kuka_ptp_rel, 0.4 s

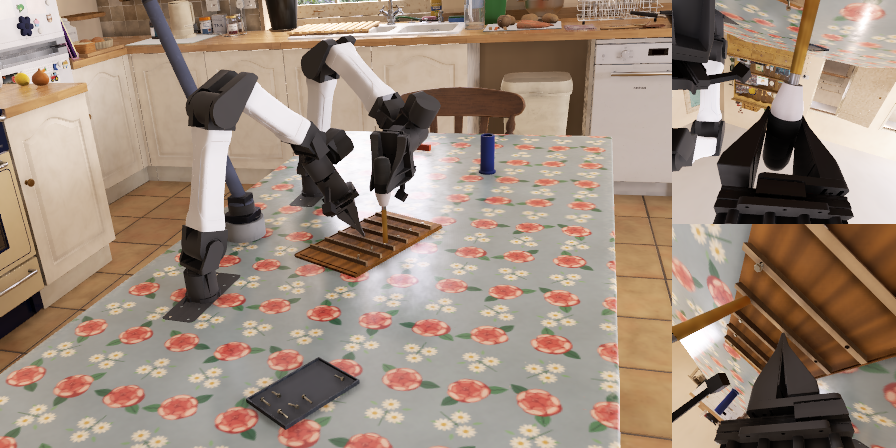R joints 65 14 116 28 109 -53, 298 -2 792, 45 18 -87, -80 -36 -48, 0. L joints 28 14 113 -6 19 -30, 359 -35 911, -20 -97 -17, 98 -20 0, 36. Camera 767 -1321 1389, -34 86 -38, 94 34 -7

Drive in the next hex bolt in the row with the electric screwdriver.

L: PTP_REL {A1 0.00, A2 0.06, A3 0.02, A4 -0.05, A5 -0.02, A6 -0.04}
L: GRIP(33.6)
